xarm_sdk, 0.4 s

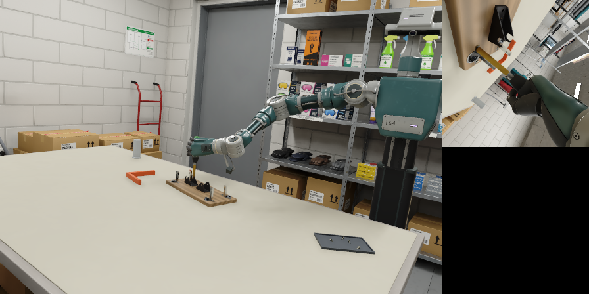R 396 -739 143, -35 -93 -8, 93 -33 -15, 0, tips 35 64 102, 20 38 67, 5 37 67, -9 33 63, -22 31 60. Base. Camera 1482 225 420, -79 -58 -18, -60 79 9
arm.set_servo_cartesian([396.2, -739.3, 143.4, -117.8, 80.2, 132.1])
arm.set_gripper_position(0)
arm.move_thumb(35.1, 64.4, 102.3)
arm.move_index(20.0, 38.2, 67.1)
arm.move_middle(5.2, 36.7, 67.4)
arm.move_ring(-8.9, 32.8, 63.0)
arm.move_little(-22.3, 31.4, 60.3)
base.move(0.0, 0.0, 0.0)

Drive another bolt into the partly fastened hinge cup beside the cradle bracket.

arm.set_servo_cartesian([395.4, -738.6, 138.6, -112.9, 80.3, 136.9])
arm.set_gripper_position(3)
arm.move_thumb(33.9, 64.7, 101.9)
arm.move_index(20.3, 46.1, 56.9)
arm.move_middle(4.7, 43.7, 59.5)
arm.move_ring(-9.6, 41.7, 54.1)
arm.move_little(-22.3, 41.4, 48.3)
